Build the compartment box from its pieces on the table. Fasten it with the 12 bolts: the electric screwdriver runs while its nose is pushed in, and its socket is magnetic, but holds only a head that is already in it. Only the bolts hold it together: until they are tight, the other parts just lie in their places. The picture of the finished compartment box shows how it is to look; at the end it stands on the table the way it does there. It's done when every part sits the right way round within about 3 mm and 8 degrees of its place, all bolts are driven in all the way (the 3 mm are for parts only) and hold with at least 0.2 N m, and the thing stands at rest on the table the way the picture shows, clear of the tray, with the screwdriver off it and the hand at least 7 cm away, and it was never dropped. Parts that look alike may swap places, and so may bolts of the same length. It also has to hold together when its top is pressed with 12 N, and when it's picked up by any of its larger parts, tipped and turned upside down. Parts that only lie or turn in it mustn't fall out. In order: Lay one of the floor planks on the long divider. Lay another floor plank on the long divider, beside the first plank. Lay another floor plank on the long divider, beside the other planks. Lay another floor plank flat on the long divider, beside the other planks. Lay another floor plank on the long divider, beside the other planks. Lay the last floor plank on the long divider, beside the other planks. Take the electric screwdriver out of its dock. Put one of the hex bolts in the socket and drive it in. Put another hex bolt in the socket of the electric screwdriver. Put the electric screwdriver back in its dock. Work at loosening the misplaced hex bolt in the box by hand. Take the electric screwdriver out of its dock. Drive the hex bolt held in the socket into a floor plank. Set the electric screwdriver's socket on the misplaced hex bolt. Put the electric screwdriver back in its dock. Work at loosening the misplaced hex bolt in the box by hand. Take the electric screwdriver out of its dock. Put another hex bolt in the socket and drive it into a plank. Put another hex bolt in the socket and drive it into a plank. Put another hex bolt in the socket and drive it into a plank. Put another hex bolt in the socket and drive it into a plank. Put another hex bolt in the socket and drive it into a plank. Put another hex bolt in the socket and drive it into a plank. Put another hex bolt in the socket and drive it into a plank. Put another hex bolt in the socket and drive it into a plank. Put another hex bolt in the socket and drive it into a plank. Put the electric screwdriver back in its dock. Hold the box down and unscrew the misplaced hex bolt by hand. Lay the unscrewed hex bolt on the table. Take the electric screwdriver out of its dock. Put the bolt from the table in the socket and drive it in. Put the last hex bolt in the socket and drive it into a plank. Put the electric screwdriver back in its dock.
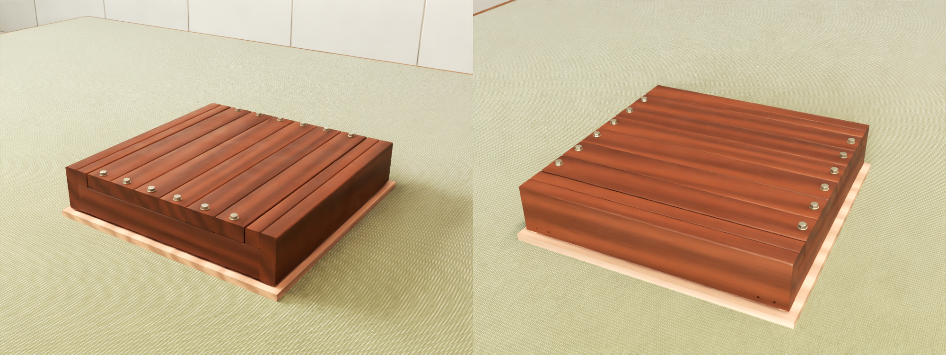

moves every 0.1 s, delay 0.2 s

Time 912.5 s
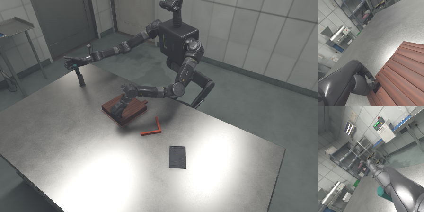C544 R338717574460512409408502540000t564596580i523581604m505584611r487578606l468568591e426725668 L432754486500600500590500544000t515462624i517445626m507456568r490460560l479461555e527723521

Lt502484494i503517493r499499498
Lt502484494m500499498
Lm500499498l500499499
Lr500499499
Ll500499499
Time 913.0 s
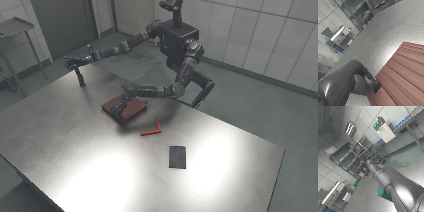C544 R338717574460512409408502540000t564596580i523581604m505584611r487578606l468568591e426725668 L432754486500600500590500544000t515462624i517447625m507455564r490458557l479459552e527723521

Lr500499499
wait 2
L502501500500496499500
L502501500500490499500i502515494
L502501500500486500500
L502501501500484500500
L502501501500488500500
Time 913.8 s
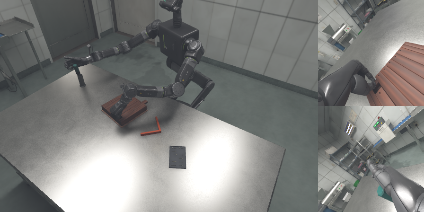C544 R338717574460512409408502540000t564596580i523581604m505584611r487578606l468568591e426725668 L432754486500600500587499549000t515462624i517447625m507455563r490457556l478458551e526723521

Lt504485495
L502502500
Lt504485495
hold
hold
hold
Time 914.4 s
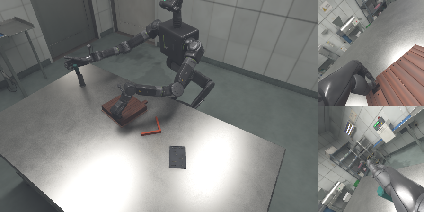C544 R338717574460512409408502540000t564596580i523581604m505584611r487578606l468568591e426725668 L432754486500600500578500562000t514461624i516447626m507455563r490457556l478458551e526724523

hold
L502502501500497499500
L502502501500491499500
L502502501500486500500
L502502501500484500500t505485495
L502502500500487500500
L502502500500492499500
hold
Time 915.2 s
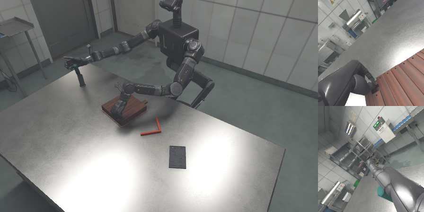C544 R338717574460512409408502540000t564596580i523581604m505584611r487578606l468568591e426725668 L432754486500600500567500574000t514461624i516447626m507455563r490457556l478458551e523725524

hold
Lt505487496i502513495
Lt505488496i502512495
Lt500497499i501505499m500500502r500500501l500501501
Lt499497499m500501503r500501503l500501502
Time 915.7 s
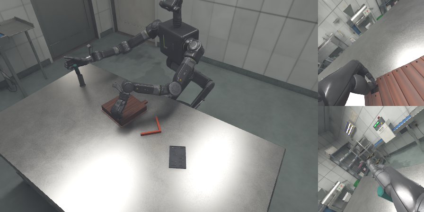C544 R338717574460512409408502540000t564596580i523581604m505584611r487578606l468568591e426725668 L432754486500600500562500579000t515460624i516447625m507455563r490457556l478458551e522725525

L502503500501497500500i501505498m500501504r500501504l500501503
L502503500501491500500r500501503
L503503500500486499500m500500502
L503503500500484499500t500496499l501501501
L502503500500487500500
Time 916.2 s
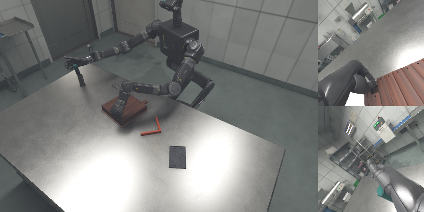C544 R338717574460512409408502540000t564596580i523581604m505584611r487578606l468568591e426725668 L432754486500600500557500582000t516457623i517450625m507456567r490458559l478459554e521725526

L502503500500493500500r500500501
hold
hold
hold
hold
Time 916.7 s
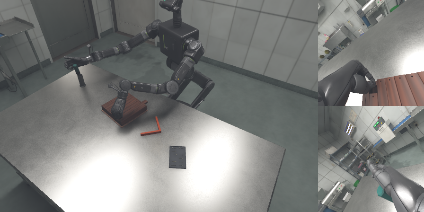C544 R338717574461512409408502540000t564596580i523581604m505584611r487578606l468568591e426725668 L432754486500600500543500591000t515458624i517450625m507456568r490458561l479460555e518724528

hold
hold
Lm500500501
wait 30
Lt500499499i500502499m500500501r500501501l500500501
Lt500505500i499495500m500501503r500500502l500500503
Lt500509501i499490501m500501505r500500502
Lt500510501i499489501r500501504l500501504
Lt499508501i499491501
Lt499503500i499497500
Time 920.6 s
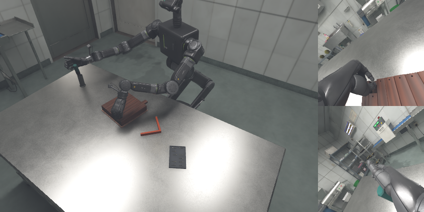C544 R338717574460512409408502540000t564596580i523581604m505584611r487578606l468568591e426725668 L432754486500600500543500591000t516462624i516445625m507457572r490459563l479460557e518724528

Lr500500501
Lt500499500i500501500
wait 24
Lt500499500i500501500
L501499500500503500500
L501499500500506500500
L502500500500509500500e506499494
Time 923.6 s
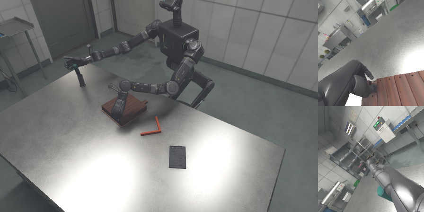C544 R338717574460512409408502540000t564596580i523581604m505584611r487578606l468568591e426725668 L433755486500600500542500591005t515468624i516439626m507457574r490460566l479461560e518724528

L502500500500511500500
L501499500500513500500
L500499501500513500500
L501499500500512500500
L502500500501512500500
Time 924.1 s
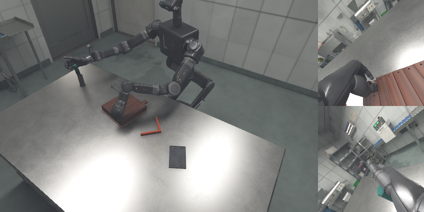C544 R338717574461512409408502540000t564596580i523581604m505584611r487578606l468568591e426725668 L433755486501600500557500582004t515467624i516439626m507457574r490460566l479461560e521725525

L502500500501510501500
L501499500500507501500
hold
L501498500500501500500
hold
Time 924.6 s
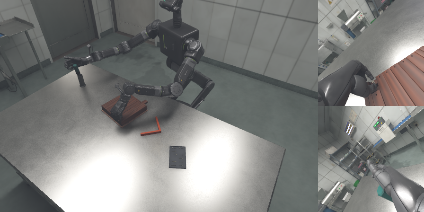C544 R338717574460512409408502540000t564596580i523581604m505584611r487578606l468568591e426725668 L433755486500600500570499571004t515467624i516439626m507457574r490460566l479461560e525725523

hold
L501499501
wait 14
L501499500
hold
hold
hold
hold
hold
hold
hold
L500498500
hold
hold
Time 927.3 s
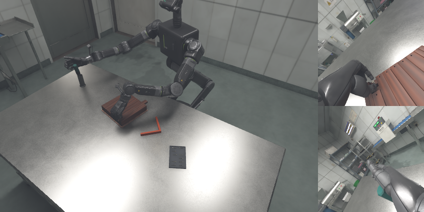C544 R338717574460512409408502540000t564596580i523581604m505584611r487578606l468568591e426725668 L433755486501600500572499570004t515467624i516439626m507457574r490460566l479461560e525725523

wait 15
Lt500499500i500502500
Lt500495500i500505500
Li500506500
Lt500495500i501506500
Lt500500499i501506500
Lt501493498i501506498r500500499l500500499
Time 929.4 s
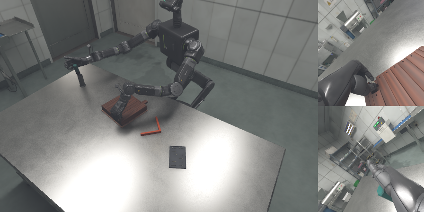C544 R338717574460512409408502540000t564596580i523581604m505584611r487578606l468568591e426725668 L432755486501600500572499570000t515464625i516444626m507457574r490460566l479461560e524725523

Lt501487496i502512495m500500497r500500497l500500498
Lt502481493i503516492l500500497
Lt502481493i503514493m500500497r500500497
Lm500500497r500500497l501500497
Lt502483494i501511495m500500497r500500497
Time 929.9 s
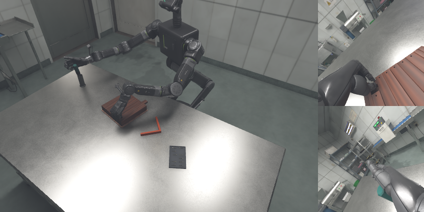C544 R337717574460512409408502540000t564596580i523581604m505584611r487578606l468568591e426725668 L432756486501600500572499570000t515461624i518451624m507457571r490460563l479461557e524725523

Lm500500497r500500497l501499498
Li500509496m500500497r500499497l500500498
Lm500500497l500500498
Lt504486495m500500497r500499497l500500498
Lm500499498
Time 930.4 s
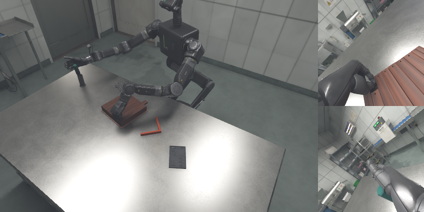C544 R338717574461512409408502540000t564596580i523581604m505584611r487578606l468568591e426725668 L432755486501600500572499570000t513458623i521455623m507457566r490459559l479461554e524725523

L501499500m500499498r500499498l500499499
Lr500499499
Lm500499499r500498499l500499499
Ll500499499
hold
Lt504484493i499511494l500499500
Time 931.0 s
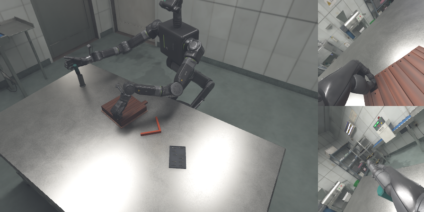C544 R338717574461512409408502540000t564596580i523581604m505584611r487578606l468568591e426725668 L433755486501600500572499570000t513457623i521456623m507455563r490458556l479460552e524725523

Lt505475488i501519489
Lt506474487i502520488
hold
Lt509475488
Lt509481490i503511493
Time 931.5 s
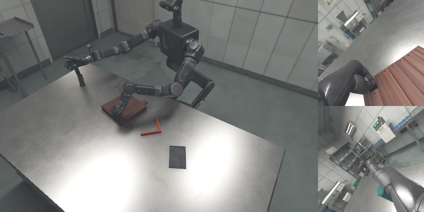C544 R338717574460512409408502540000t564596580i523581604m505584611r487578606l468568591e426725668 L433755487501600500572499570000t509456622i519458622m507455563r490457556l478458551e524725523

Lt508487493i501506496
Lt506493497i500502499
hold
Li501503498
Lt505494497
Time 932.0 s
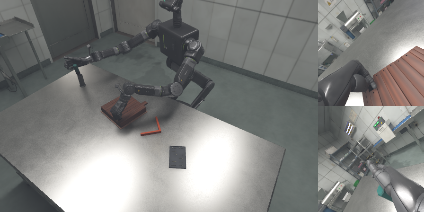C544 R337717574461512409408502540000t564596580i523581604m505584611r487578606l468568591e426725668 L432755486500600500572500570000t512439615i521471615m506454562r490456556l479458551e524725523

hold
hold
hold
Lt504495498
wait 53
Lt503496498i500501499
L501498501t503501501i499496502
L502496501t502505503i498493504
L502492501t502507504i498491505
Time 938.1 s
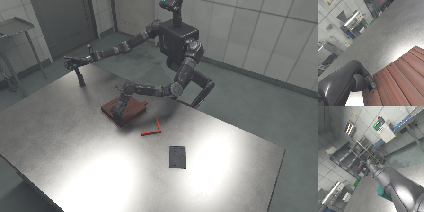C544 R338717574460512409408502540000t564596580i523581604m505584611r487578606l468568591e426725668 L432755486501600500572500570000t514439615i521471614m506453563r490456556l479458551e524725523

L502489501t502508505i499490506
L501485501t503509504i500491505
L502483501t501506503
L501484500t501509503i498489505m500501501r500501501l500500501
L501489500t501518505i496480507m500503504r500502505l501501503
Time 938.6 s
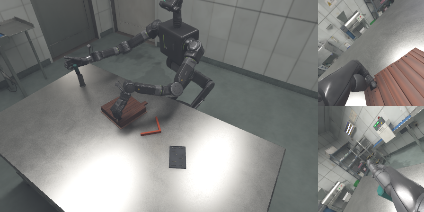C544 R338717574461512409408502540000t564596580i523581604m505584611r487578606l468568591e426725668 L433752487501600500572499570000t512443618i520466617m506454563r490456556l479458551e524724523

L500494500t503523506i496475507m500502509r500501506l501502507
Lt504521505i497479505m500501505r500502508l500501505
Li497480504m500500506r500502506l499501505
Lt504508501m500500502r500501504
Lt503503501m500500502l500501502
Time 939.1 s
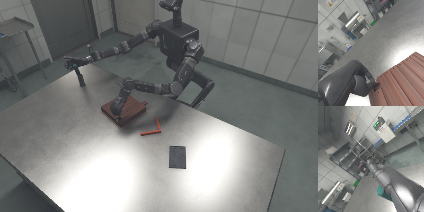C544 R338717574460512409408502540000t564596580i523581604m505584611r487578606l468568591e426725668 L433747487500600500572499570000t511463623i516445624m506457570r490459562l479460557e524722522

Lm500499502
Lt501500500
hold
hold
hold
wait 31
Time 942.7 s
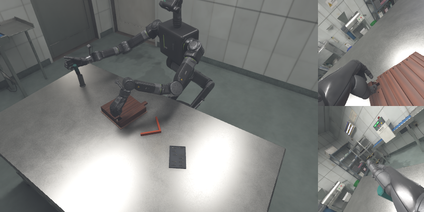C544 R338717574460512409408502540000t564596580i523581604m505584611r487578606l468568591e426725668 L433747487501600500572499570010t515470624i515436625m507456574r490460566l479461560e524722522

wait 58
Lt500501501i500498501
Lt500510502i499488502
Lt499524502i499477502
Lt500533499i500467498
Lt501531497i501475497
Lt501519497i501483497
hold
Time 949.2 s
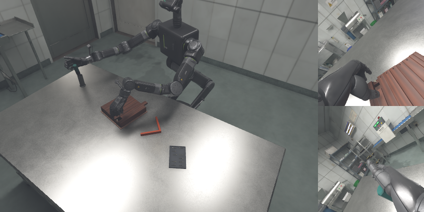C544 R338717574460512409408502540000t564596580i523581604m505584611r487578606l468568591e426725668 L433747487501600500572499570045t514493626i514411627m507456575r490460566l479461560e524722522

hold
hold
Lt500497501i500502501
L501500499500503500500t500490501i500512502
L500503495500508500500t500485501i500517499
L499507492500512500500t500488499i500513497
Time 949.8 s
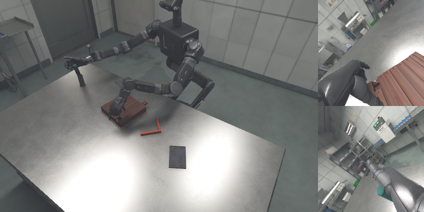C544 R338717574460512409408502540000t564596580i523581604m505584611r487578606l468568591e426725668 L433747487501600500572499570072t515512623i515394624m507456575r490460566l479461560e524722522

L499509490500515501500t500491494i500510489
L499510491500513501500t500490487i501511484
L500509494500510501500t500490484i501510487
L500508498t500491488i501510494
L501508499500502500500t501488494i501510499
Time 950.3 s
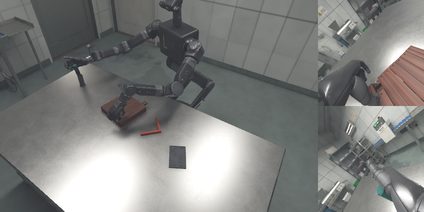C544 R338717574460512409408502540000t564596580i523581604m505584611r487578606l468568591e426725668 L432751483501600500584499554038t516491618i516419614m507456575r490460566l479461560e525721521

L501506500t501489498i501512500
L501504501t501489500i501510500
L501502501t501493500i501505500
Li501503500
Lt500498500
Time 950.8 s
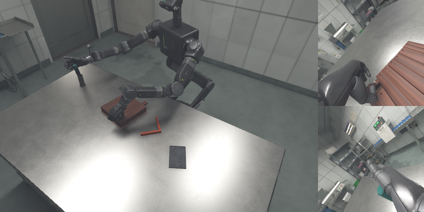C544 R338717574460512409408502540000t564596580i523581604m505584611r487578606l468568591e426725668 L432755482500600500587499550013t517474607i518436608m507456575r490460566l479461560e525722521

Lt499503499i500504499m500500499r500500499l500500499
Lt500500498i501505497m500500497r500500497l501500497
Lt500499498
Li500502499m500500497r500500497l501500497
Lt500499500m500500497r500500497l500500497
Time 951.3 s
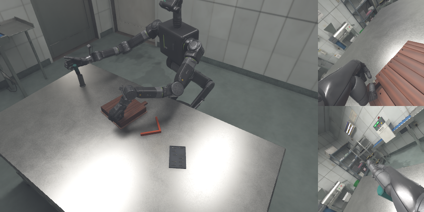C544 R338717574460512409408502540000t564596580i523581604m505584611r487578606l468568591e426725668 L432755482500600500587500550008t517471606i519442607m507456573r490460565l479461559e525722521

Lt500499500m500500497r500500497
Lm500500497r500500497l500500498
Lt500499502i499496502m500500502r500500502l500500502
Lt500498501m500499504
hold
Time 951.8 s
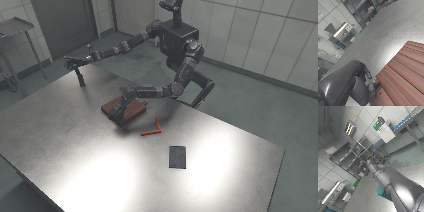C544 R338717574460512409408502540000t564596580i523581604m505584611r487578606l468568591e426725668 L432755482500600500587500550004t517468605i519444606m507456568r490460560l479461554e525722521

Lt500499500m499500502r500500502l500500502
Lr500500502
Lm500501501r500500502l500500502
Lm500500501r500500502
Lm500500501l500500501
Lm500500501
hold
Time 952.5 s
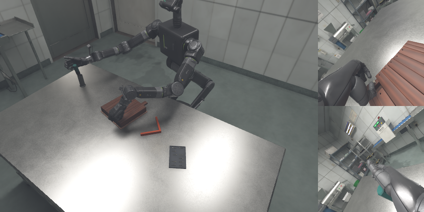C544 R338717574460512409408502540000t564596580i523581604m505584611r487578606l468568591e426725668 L432755482500600500587500550004t517467606i518440608m506456573r490460565l479461559e525722521

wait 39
Li500501500
Lt501497499i501503499m500500499r500500498l500500499
Lt501495498i501505498m500500497r500500497l501500497
hold
Lt500497499i500503499m500500497r500500497l501500497
Lm500500497r500500497l500500497
Lt500499500m500500497r500500497
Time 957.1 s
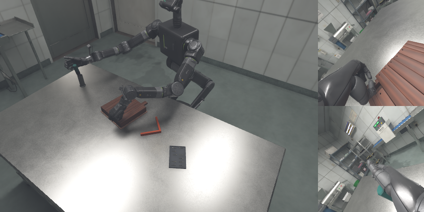C544 R338717574460512409408502540000t564596580i523581604m505584611r487578606l468568591e426725668 L432755482500600500587500550000t518462604i519444606m506456571r491460563l480461556e525722521

Lt499503502i499497502m500500502r499499504l499500503
Lm500499504
Ll500500504
Lm500500502r500500502
Lm500500502l500500502
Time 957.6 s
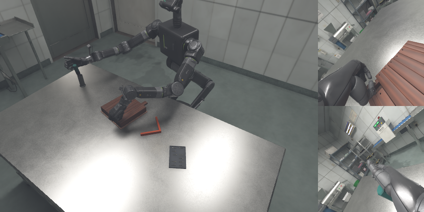C544 R338717574460512409408502540000t564596580i523581604m505584611r487578606l468568591e426725668 L432755482500600500587500550000t517464606i518442608m506456571r490459565l478461558e525722521

Ll500500501
Lm500500501
Lm500501501
L501500501
L501501501
L501503501
L501503501499501500500
L501503501
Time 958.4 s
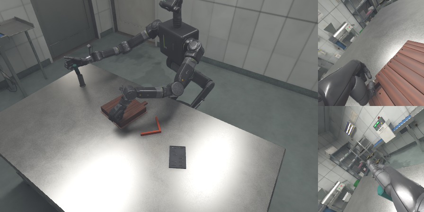C544 R338717574460512409408502540000t564596580i523581604m505584611r487578606l468568591e426725668 L432756482500600500587500550000t517464606i518442608m507457574r490459566l478461560e525722521

L501502501
hold
L501501500
L501500500
hold
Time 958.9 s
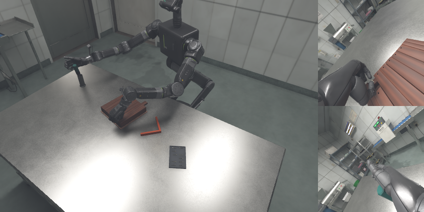C544 R338717574460512409408502540000t564596580i523581604m505584611r487578606l468568591e426725668 L432758482501600499587500549000t517464606i518442608m507457574r490459566l478461560e525723522

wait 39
Lt500496500i500505500
hold
Lt500499500i501505500
Li500501499
Lt501497498i501503498m500500498r500500498l500499498
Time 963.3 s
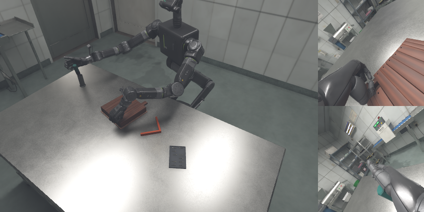C544 R338717574460512409408502540000t564596580i523581604m505584611r487578606l468568591e426725668 L432758482501600499587500549000t517462607i519445608m507457574r490459566l478461560e525723522

Lm500500497r500500497l501500497
Lt501496498i501503498m500500497r500500497l501500497
L501499501m500500497r500500497l501500498
Lm500500497r500500497l500499498
Lm500500497
Lm500500497r500499498l500499498
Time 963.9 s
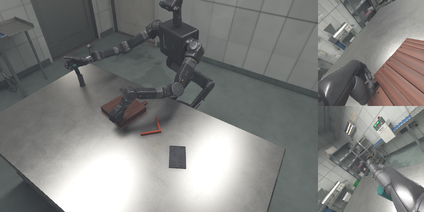C544 R338717574461512409408502540000t564596580i523581604m505584611r487578606l468568591e426725668 L432758482501600499587500549000t518462606i519446608m507457571r490459563l479461556e526723522

Li500504498m500499498
hold
hold
Lr500500499
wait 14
Lt500497499
hold
hold
